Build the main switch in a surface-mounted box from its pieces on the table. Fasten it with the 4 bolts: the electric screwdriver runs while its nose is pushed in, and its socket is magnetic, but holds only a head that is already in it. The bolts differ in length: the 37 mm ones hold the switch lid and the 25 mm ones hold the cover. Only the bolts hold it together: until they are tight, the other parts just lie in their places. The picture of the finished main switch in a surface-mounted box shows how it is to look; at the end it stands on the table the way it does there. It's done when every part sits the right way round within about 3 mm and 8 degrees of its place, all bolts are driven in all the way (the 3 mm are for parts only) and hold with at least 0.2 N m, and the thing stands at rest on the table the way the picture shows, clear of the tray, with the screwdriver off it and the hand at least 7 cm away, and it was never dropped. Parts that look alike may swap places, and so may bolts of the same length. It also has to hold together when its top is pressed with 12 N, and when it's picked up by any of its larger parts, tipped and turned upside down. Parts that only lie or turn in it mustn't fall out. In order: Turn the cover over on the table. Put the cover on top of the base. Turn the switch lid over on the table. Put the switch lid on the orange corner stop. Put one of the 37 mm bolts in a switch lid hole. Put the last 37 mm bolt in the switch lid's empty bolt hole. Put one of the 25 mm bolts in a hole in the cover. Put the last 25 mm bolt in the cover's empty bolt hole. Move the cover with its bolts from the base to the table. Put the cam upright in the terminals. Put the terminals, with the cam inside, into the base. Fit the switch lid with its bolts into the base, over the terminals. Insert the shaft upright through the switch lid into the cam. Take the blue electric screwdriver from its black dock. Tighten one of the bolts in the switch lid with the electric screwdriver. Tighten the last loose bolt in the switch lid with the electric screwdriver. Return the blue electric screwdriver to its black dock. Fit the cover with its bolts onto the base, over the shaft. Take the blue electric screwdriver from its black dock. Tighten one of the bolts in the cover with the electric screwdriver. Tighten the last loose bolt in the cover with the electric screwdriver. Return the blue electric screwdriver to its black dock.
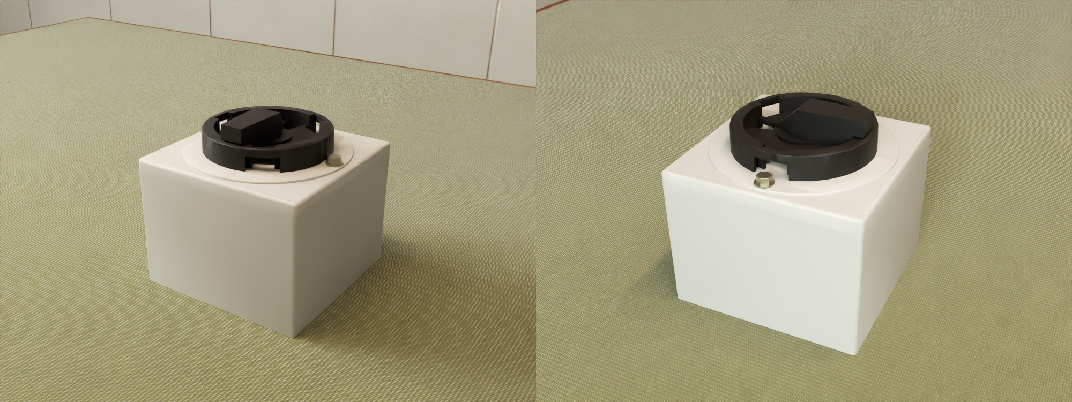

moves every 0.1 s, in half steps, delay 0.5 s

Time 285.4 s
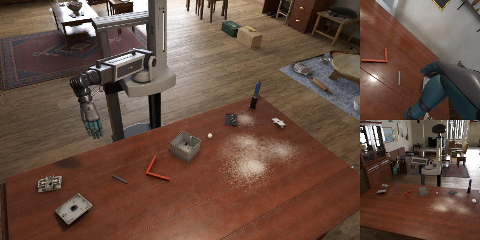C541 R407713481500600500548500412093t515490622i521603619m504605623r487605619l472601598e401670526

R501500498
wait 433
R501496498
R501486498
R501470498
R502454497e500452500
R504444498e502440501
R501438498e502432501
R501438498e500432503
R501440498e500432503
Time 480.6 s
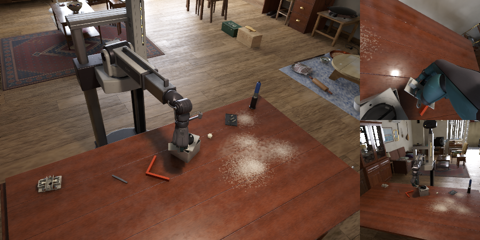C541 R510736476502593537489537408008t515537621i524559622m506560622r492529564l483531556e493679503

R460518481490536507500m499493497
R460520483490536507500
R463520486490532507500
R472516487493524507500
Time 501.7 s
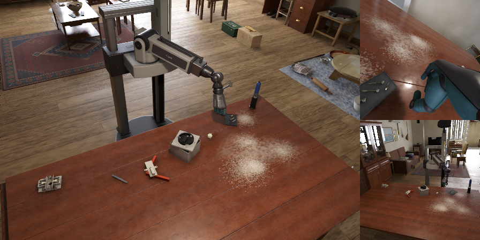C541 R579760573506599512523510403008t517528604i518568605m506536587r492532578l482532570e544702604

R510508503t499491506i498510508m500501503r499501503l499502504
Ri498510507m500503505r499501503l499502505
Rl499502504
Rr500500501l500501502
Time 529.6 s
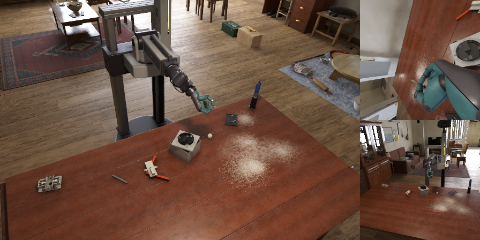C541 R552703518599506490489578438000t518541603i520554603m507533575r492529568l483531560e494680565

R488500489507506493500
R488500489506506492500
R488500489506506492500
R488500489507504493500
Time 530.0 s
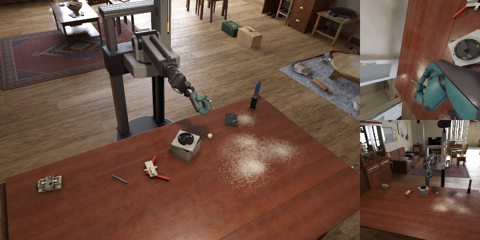C541 R549703516599503486490581442000t518541603i520554603m507533575r492529568l483531560e492681564

R488500489507504493500
R488500489507506493500
R488502489507506493500
R488500489507506493500
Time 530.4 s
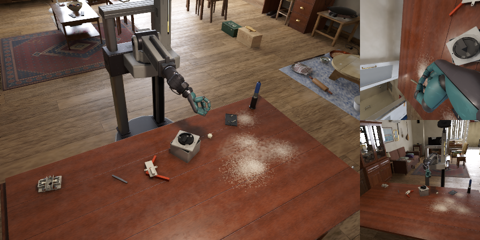C541 R547703514598498482492584446000t518541603i520554603m507533575r492529568l483531560e491682563

R488500489507506493500
R488502489507506493500
R490502490506506492500
R490502490506506492500
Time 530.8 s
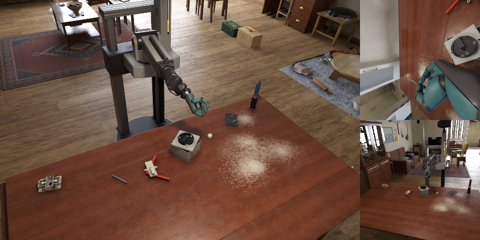C541 R545703512597494478494587451000t518541603i520554603m507533575r492529568l483531560e489682562

R488502489507506493500
R487502488507506493500
R487502488507506493500i500497498
R487502491509506491500
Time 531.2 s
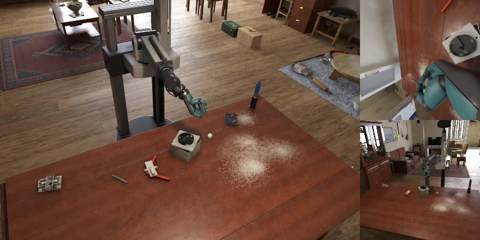C541 R542703510596490474497590456000t518541603i520554603m507533575r492529568l483531560e487683561

R489502492509506491500
R490502490507506493500
R488504489507506493500
R485504489507506493500
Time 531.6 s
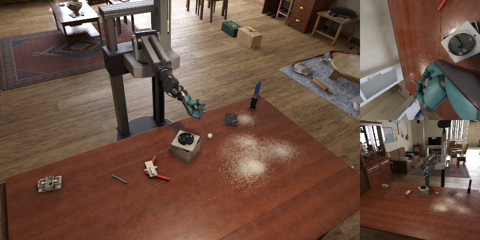C541 R540703507594486469500592460000t518541603i520554603m507533575r492529568l483531560e485684560

R487504491507506493500
R487504491506504492500
R488504489507504490500
R488504489509506491500
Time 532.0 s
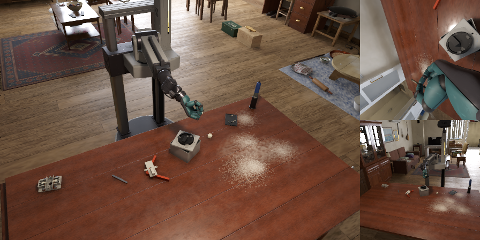C541 R537703506592483464504594466000t518541603i520554603m507533575r492529568l483531560e483685560

R487504491507506493500
R487504491507506493500
R487504491507506493500
R487506491507506493500
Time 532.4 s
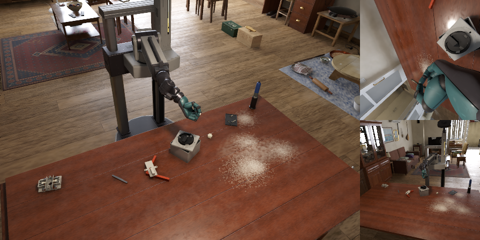C541 R534704504589479460509595470000t518541603i520554603m507533575r492529568l483531560e481686559

R489506492507506493500
R490506490509506491500
R488506489509506491500
R487506491506504492500
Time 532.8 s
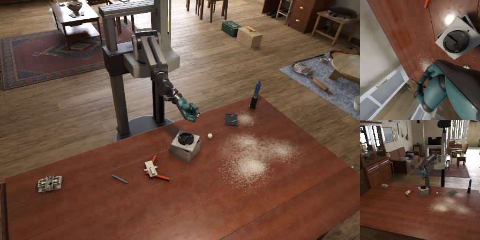C541 R532704502586477455512596475000t518541603i520554603m507533575r492529568l483531560e480687558

R487506491506504492500
R487506491509506491500
R487506491509506491500
R489506492507506493500
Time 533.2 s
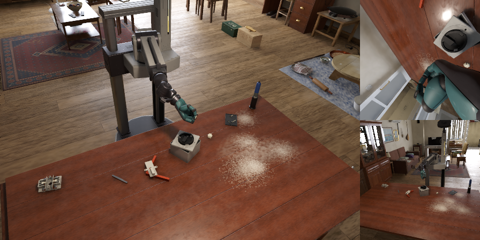C541 R529706500583475450517597480000t518541603i520554603m507533575r492529568l483531560e478689557

R489508492507506493500
R487508491507506493500
R487508491509504491500
R487506491509504491500
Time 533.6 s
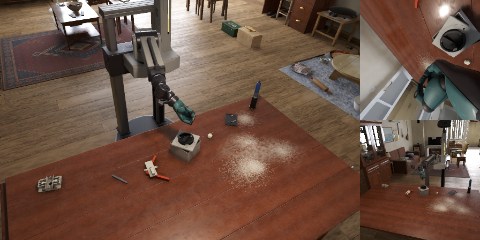C541 R526707498579473445523596485000t518541603i520554603m507533575r492529568l483531560e476690557

R487506491507506493500
R489508492506506492500
R489508492506506492500
R487508491509506491500
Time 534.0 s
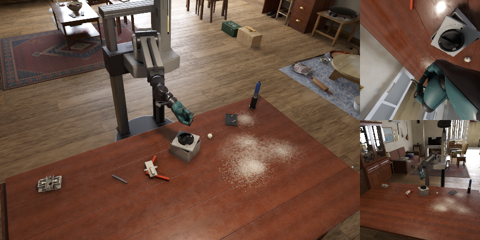C541 R523708497576472441527596489000t518541603i520554603m507533575r492529568l483531560e474692556

R486510492509504491500
R487510493507504493500
R489510492507506493500
R489508492507506493500
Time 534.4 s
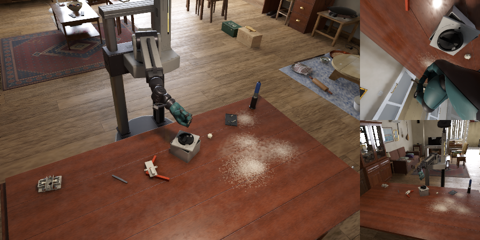C541 R520710495571470436533594493000t518541603i520554603m507533575r492529568l483531560e473694555

R487508491507506493500
R487508491509504491500
R489510492507504490500
R487510493506506492500
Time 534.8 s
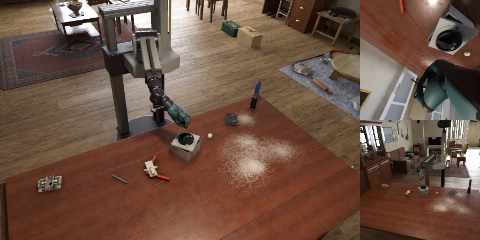C541 R517712493567470432538592497000t518541603i520554603m507533575r492529568l483531560e471695555

R489510495506506495500i500498499
R494506495505502496500
hold
hold
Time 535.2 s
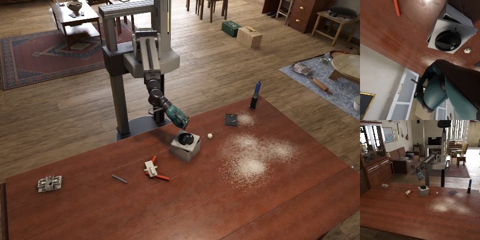C541 R515713492563470428544590501000t518541603i520554603m507533575r492529568l483531560e469697554

hold
hold
R498502499
R495504496502502497500
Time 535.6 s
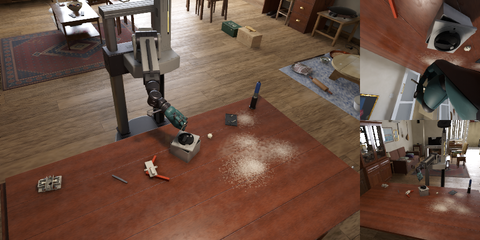C541 R513714491561470426546589502000t518541603i520554603m507533575r492529568l483531560e469698554

R490508493506504492500
R489510492509506491500
R487510493507506493500
R489510495507506493500
R489512492506504492500
R489512492506504492500
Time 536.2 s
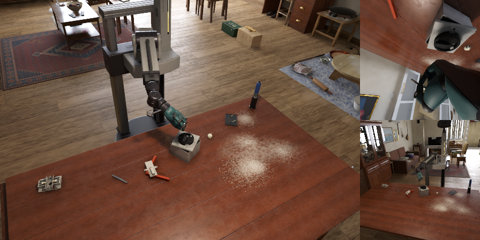C541 R512715490558470424549587504000t518541603i520554603m507533575r492529568l483531560e468699554

R487512493507506493500
R487510493507506493500
R487510493507504493500
R489512495507504493500
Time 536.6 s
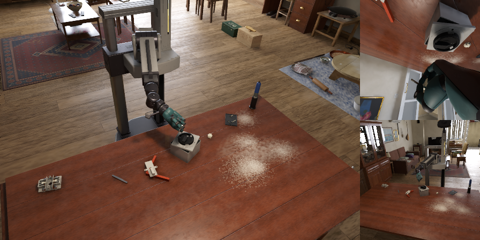C541 R509718489554471421554584506000t518541603i520554603m507533575r492529568l483531560e466701553

R489512495507506493500
R489512495506506492500
R489512495506504492500
R489514495507504493500
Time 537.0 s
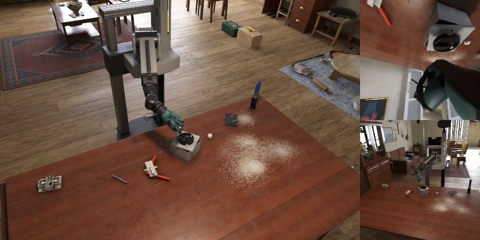C541 R507720488550472418558581508000t518541603i520554603m507533575r492529568l483531560e465703553

R487512493507504493500
R487512493507504493500
R489512495506506492500
R489514495506506492500
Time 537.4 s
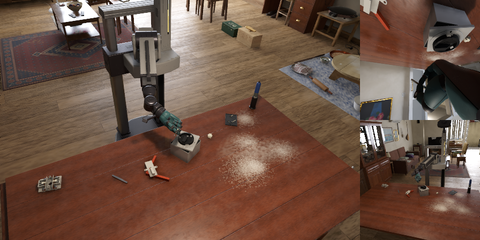C541 R504722487545474415563577510000t518541603i520554603m507533575r492529568l483531560e464705553

R489514495507504493500
R489514495507504493500
R489514495507504493500
R489514495506504495500
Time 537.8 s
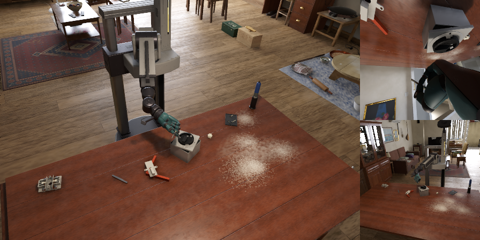C541 R502725486541476412567573511000t518541603i520554603m507533575r492529568l483531560e462707552

R491514496505504494500
R490514497506504492500
R490514497507504493500
R489516495506506495500
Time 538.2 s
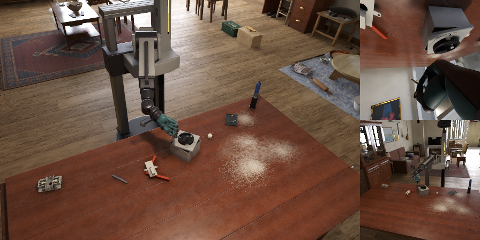C541 R499728485537479409572568513000t518541603i520554603m507533575r492529568l483531560e461709552

R489516495506506495500
R490516497506504495500
R490514497506504495500
R491516499506504495500
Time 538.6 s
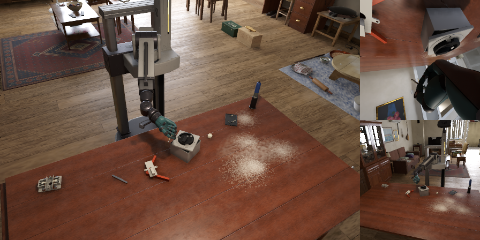C541 R496731485533481408576564513000t518541603i520554603m507533575r492529568l483531560e459712552

R491516499505504494500
R491518499505504494500
R492516497506502495500
R492516497506502495500
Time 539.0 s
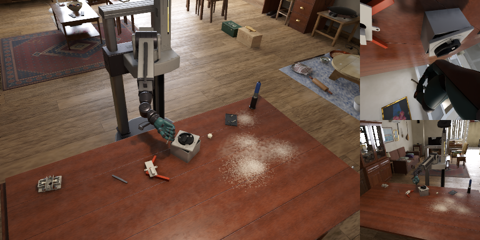C541 R494734484529483406579561513000t518541603i520554603m507533575r492529568l483531560e458714552

R491516499505504496500
R491518499505504496500
R491518499505504496500
R491518499506504495500
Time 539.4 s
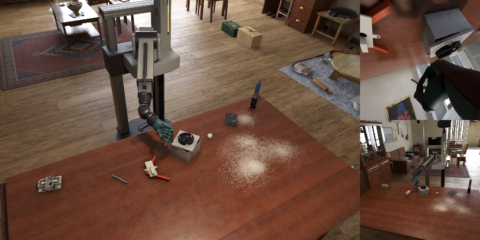C541 R492738484526486404581556514000t518541603i520554603m507533575r492529568l483531560e457717552

R491516499506504495500
R491516499505502496500
R491516499504502495500
R491518499505504494500
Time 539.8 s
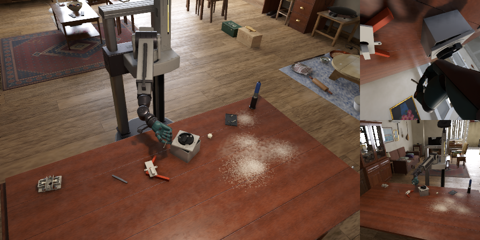C541 R490741484523488403583554514000t518541603i520554603m507533575r492529568l483531560e456719552

R491518499506504495500
R491518499505504496500
R491518499505504496500
R491518499506504495500
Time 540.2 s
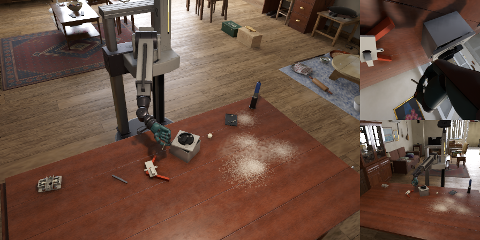C541 R488744484521491403585550514000t518541603i520554603m507533575r492529568l483531560e455722552

R492516497506504495500
R491518499505504496500
R491518499505502496500
R491518499506502495500
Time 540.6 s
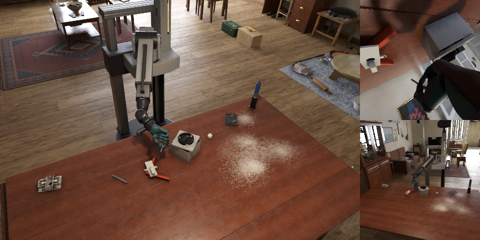C541 R486748484518494402588547513000t518541603i520554603m507533575r492529568l483531560e454725552

R491518499506504495500
R491518499505504496500
R491518499505504496500
R491518499505504494500
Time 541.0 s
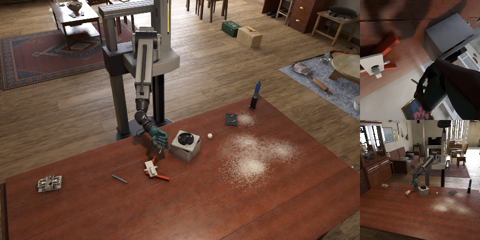C541 R484752484515497401589543513000t518541603i520554603m507533575r492529568l483531560e453727552

R491518499505504494500
R491518499506504495500
R491518499506504495500
R491516499505502496500
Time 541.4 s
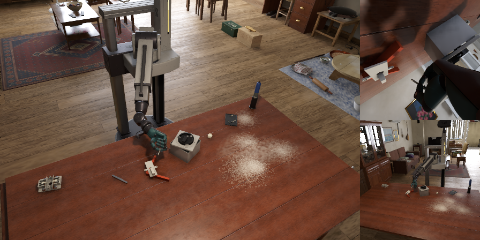C541 R482756484513501401591539512000t518541603i520554603m507533575r492529568l483531560e452730552

R494512498504502498500
hold
hold
hold
